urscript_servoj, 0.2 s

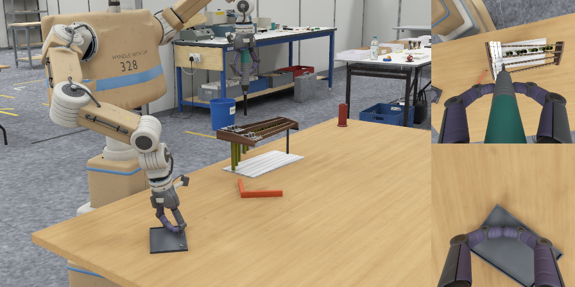R joints 54 49 -76 76 -60 -9 133, 399 -346 2, 9 21 -97, 91 -41 -1, 0, tips 0 -8 129, 0 6 130. L joints 134 24 -120 103 -71 36 50, 386 218 345, 0 0 -100, 42 91 0, 24, tips 0 22 130, 0 -19 131. Torso joints 542. Base. Camera 1088 -1554 640, -40 87 -27, 91 41 -3
servoj([0.9401, 0.8567, -1.3273, 1.3318, -1.0443, -0.1610, 2.3154]) # right
rq_move(255) # right
set_thumb([0.000, -0.008, 0.129]) # right
set_index([0.000, 0.006, 0.130]) # right
servoj([2.3396, 0.4164, -2.0926, 1.7999, -1.2337, 0.6237, 0.8810]) # left
rq_move(207) # left
set_thumb([0.000, 0.022, 0.130]) # left
set_index([0.000, -0.019, 0.131]) # left
set_torso([0.542])
set_base([0.000, 0.000, 0.0000])

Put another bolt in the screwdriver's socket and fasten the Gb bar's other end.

servoj([0.9385, 0.8565, -1.3277, 1.3309, -1.0424, -0.1606, 2.3141]) # right
set_thumb([0.000, -0.002, 0.126]) # right
set_index([0.000, -0.002, 0.125]) # right
servoj([2.3419, 0.4164, -2.0918, 1.7999, -1.2350, 0.6256, 0.8808]) # left
rq_move(237) # left
set_thumb([0.000, 0.009, 0.123]) # left
set_index([0.000, 0.002, 0.118]) # left
set_base([0.000, 0.000, 0.0003])
